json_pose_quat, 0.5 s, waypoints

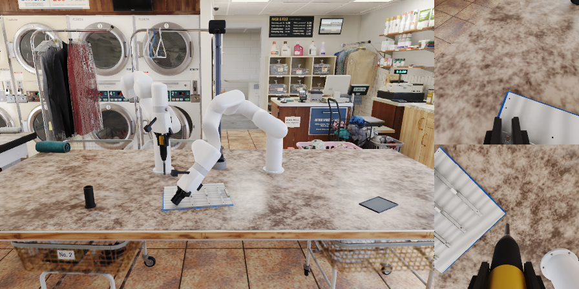R 295 -279 247, 0 2 -100, -57 -82 -1, 35. L 526 -185 44, 35 -61 -71, -87 -49 0, 10. Camera 1715 -6 627, -96 0 -27, 0 100 0
{"right": {"position": [0.295, -0.279, 0.247], "rotation": [0.007, -0.954, 0.300, 0.002], "gripper": 0.035}, "left": {"position": [0.526, -0.185, 0.044], "rotation": [0.191, 0.797, -0.468, 0.330], "gripper": 0.010}}

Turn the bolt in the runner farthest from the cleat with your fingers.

{"right": {"position": [0.295, -0.279, 0.248], "rotation": [0.003, -0.954, 0.301, 0.003], "gripper": 0.000}, "left": {"position": [0.526, -0.185, 0.043], "rotation": [0.191, 0.797, -0.469, 0.330], "gripper": 0.000}}
